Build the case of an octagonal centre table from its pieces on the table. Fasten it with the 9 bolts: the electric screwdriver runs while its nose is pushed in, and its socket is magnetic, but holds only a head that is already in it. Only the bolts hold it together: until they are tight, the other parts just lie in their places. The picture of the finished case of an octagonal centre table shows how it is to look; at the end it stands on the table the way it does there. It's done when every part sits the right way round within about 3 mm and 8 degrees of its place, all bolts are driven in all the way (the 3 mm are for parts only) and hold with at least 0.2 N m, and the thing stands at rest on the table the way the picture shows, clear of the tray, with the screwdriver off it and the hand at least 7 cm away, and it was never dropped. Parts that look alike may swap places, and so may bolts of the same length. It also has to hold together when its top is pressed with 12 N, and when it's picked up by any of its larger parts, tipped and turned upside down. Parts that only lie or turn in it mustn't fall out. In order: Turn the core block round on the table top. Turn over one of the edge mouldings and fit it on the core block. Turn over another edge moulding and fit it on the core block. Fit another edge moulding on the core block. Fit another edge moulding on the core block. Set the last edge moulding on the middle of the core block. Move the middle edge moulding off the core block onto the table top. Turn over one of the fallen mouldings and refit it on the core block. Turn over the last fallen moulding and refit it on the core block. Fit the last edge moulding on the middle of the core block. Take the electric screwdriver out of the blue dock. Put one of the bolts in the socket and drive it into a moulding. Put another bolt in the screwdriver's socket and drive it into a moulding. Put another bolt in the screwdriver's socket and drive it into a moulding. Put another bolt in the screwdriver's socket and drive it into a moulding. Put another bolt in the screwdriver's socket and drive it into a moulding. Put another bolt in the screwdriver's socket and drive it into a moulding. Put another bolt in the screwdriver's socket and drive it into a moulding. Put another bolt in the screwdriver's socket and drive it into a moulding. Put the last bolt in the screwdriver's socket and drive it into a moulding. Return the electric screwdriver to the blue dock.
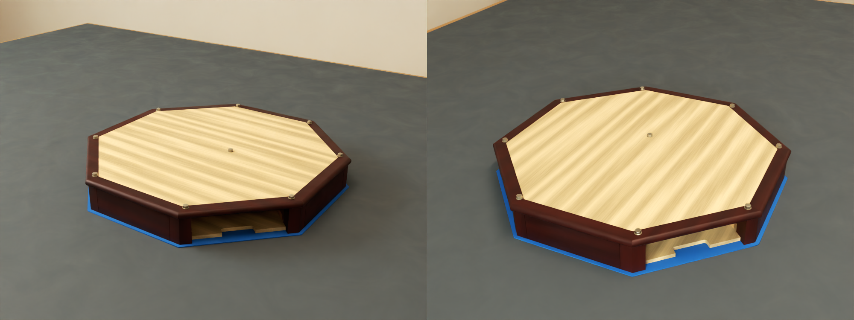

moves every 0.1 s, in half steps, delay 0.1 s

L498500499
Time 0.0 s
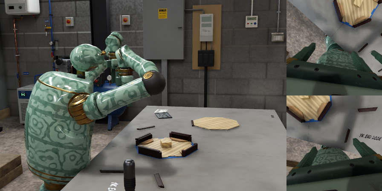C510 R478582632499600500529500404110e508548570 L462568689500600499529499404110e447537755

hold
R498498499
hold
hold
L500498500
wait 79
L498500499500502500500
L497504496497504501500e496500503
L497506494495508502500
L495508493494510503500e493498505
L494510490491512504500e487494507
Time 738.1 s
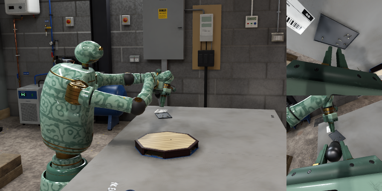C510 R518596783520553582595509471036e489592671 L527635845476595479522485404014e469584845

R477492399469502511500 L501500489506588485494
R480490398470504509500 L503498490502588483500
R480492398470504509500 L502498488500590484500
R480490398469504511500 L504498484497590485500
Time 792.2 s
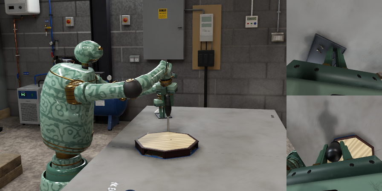C510 R532604719512596524589500455036e484567648 L528651830500600500408500460010e459610845

hold
hold
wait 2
L500498500500500500489
hold
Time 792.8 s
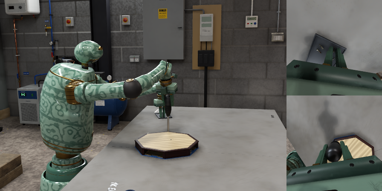C510 R532604719512596524589501454036e484567648 L528651830500600500408500460010e459610845

hold
hold
L500498500
L500492500
L501488503500492500500
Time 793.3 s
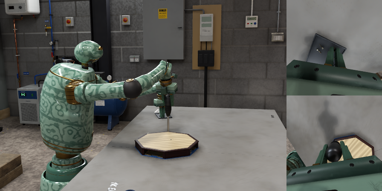C510 R532604719512596524589501454036e484567648 L528650830500600500408500460006e459610846

L500486509500480500500
L498490512500470500500
L498500512500466500500
L500508509500474500500
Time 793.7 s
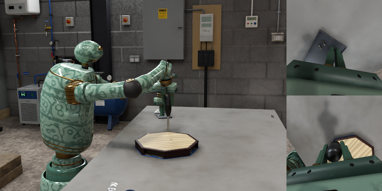C510 R532604719512596524589501454036e484567648 L528648832500600500416500445006e459608847

L501512503500488500500
L501510498
L501506498
L500502500500500500514
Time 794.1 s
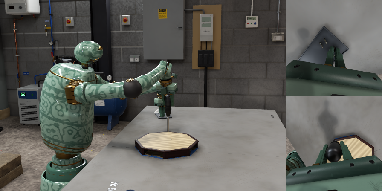C510 R532604719512596524589501454036e484567648 L528650833500600500421500438006e459609847

L500500500500498500507
L500500500
hold
hold
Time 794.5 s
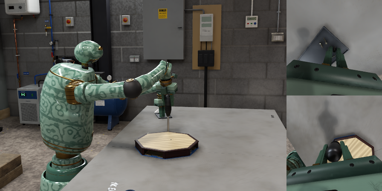C510 R532604719512596524589501454036e484567648 L528650833500600500422500437013e459609847

L501498498
L505496496
L507496490
L507500490
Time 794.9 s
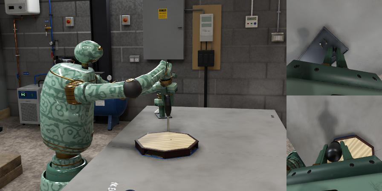C510 R532604719512596524589501454036e484567648 L529650832500600500422500437013e460609846

L506504494
L502504496
hold
L498500499
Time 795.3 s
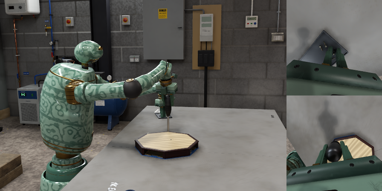C510 R532604719512596524589501454036e484567648 L530651831500600500422500437013e460609845

L498500499500502500487
L500500500
hold
hold
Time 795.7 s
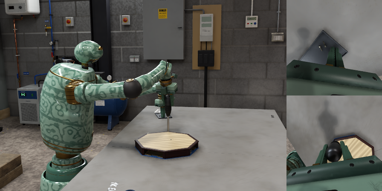C510 R532604718512596524589501454036e484567648 L530651831500600500421500438001e460609846

hold
L500498500
L500494500
L499484502
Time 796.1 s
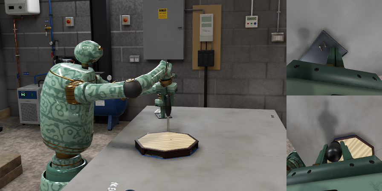C510 R532604719512596524589501454036e484567648 L530650831500600500421500438001e460609846

L499472502
L499460502
L498456499
L498466499
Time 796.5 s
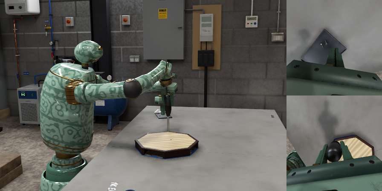C510 R532604719512596524589501454036e484567648 L529644831500600500421500438001e461604847

L501476498
hold
L500496500
hold
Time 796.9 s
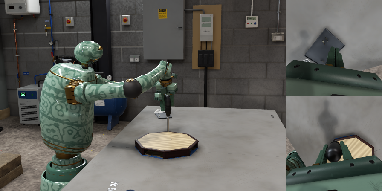C510 R532604719512596524589501454036e484567648 L529639831500600500421500438001e462602848

hold
hold
hold
hold
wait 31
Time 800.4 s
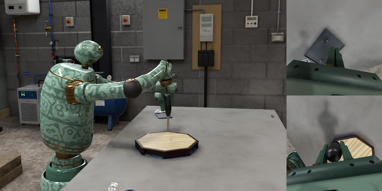C510 R532604719512596524589501454036e484567648 L529639831500600500421500438001e461602848

hold
hold
hold
hold
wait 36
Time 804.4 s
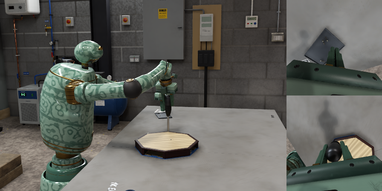C510 R532604719512596524589501454036e484567648 L529639831500600500421500438001e461602848

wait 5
R500506500
R500502500
R500490500
R497478501
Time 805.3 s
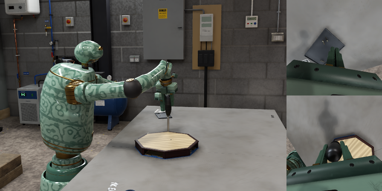C510 R532602719512596524589501454036e484566648 L529639831500600500421500438001e462602848

R496464507
R496448516504500497500
R496458537509500496500
R495478556514498496500
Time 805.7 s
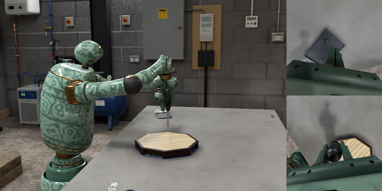C510 R532595723513595527589501454036e485562651 L529639831500600500421500438001e462602848

R493498576518498496500
R490512590522498494500 L500500500500498500500
R489518596524496493500 L498500504501490503500
R489520596524496493500 L498502508502480505500
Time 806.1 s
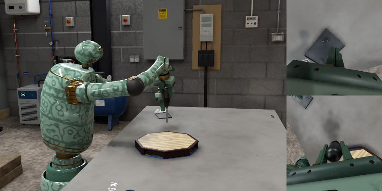C510 R531597741516590541590504456036e488568658 L529640831499600500424499436001e462602848

R490522599527496492500 L499504515502460508500
R490522602528496490500 L497506521502442513500
R490522602528496490500 L496506528500426516500
R489522601528494490500 L496508532498416520500e518480487
